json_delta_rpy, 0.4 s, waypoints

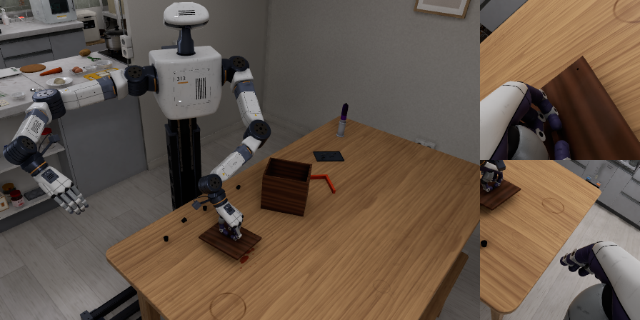R 501 -522 272, -15 21 -97, 82 58 0, 96, tips 15 -12 123, 21 106 124, 4 106 125, -13 107 122, -28 104 102. L 624 -8 45, 0 0 -100, -84 -55 0, 6, tips 17 -32 106, 19 -61 107, 6 -45 63, -10 -43 56, -22 -42 51. Base. Camera 1632 -390 1065, -78 32 -53, 37 93 2

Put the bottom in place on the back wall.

{"right": {"position": {"x": -0.2, "y": 0.3, "z": 0.2}}, "left": {"position": {"x": -19.7, "y": 42.2, "z": 81.0}, "rotation": {"roll": -0.3, "pitch": 0.0, "yaw": -27.8}, "grip": 0.00, "thumb": {"thumb_x": 0.2, "thumb_y": -7.0, "thumb_z": -3.4}, "index": {"index_x": 0.3, "index_y": 7.4, "index_z": -3.5}, "middle": {"middle_x": 0.0, "middle_y": 0.1, "middle_z": 0.3}, "ring": {"ring_x": -0.1, "ring_y": -0.2, "ring_z": -0.4}, "little": {"little_x": 0.3, "little_y": 0.0, "little_z": 0.0}}, "base": {"forward": 0.0, "left": 0.1, "turn_left": 0.0}}
